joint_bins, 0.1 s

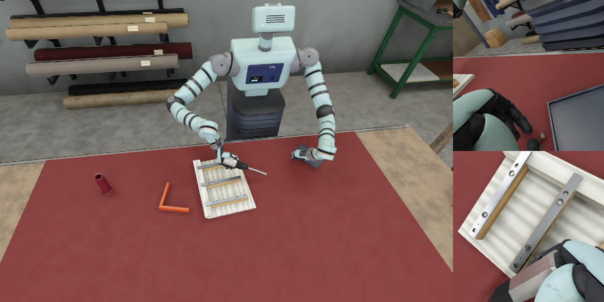R joints 43 61 -26 102 102 -81 151, 565 -218 102, 25 88 -40, 22 -45 -87, 27, tips 11 19 104, 17 60 105, 3 57 105. L joints 62 23 -27 60 133 -141 -22, 509 120 11, -23 14 -96, 48 88 1, 2, tips 14 -29 90, 15 -50 92, 5 -37 62. Torso joints 178. Base. Camera 1255 -362 981, -66 10 -75, 13 99 1

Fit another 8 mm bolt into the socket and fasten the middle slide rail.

128 128 128 128 128 128 128 38 128 128 128 128 128 128 128 128 128 127 127 129 127 125 129 125 6 128 128 128 128 128 128 128 128 128 128 128 128 128
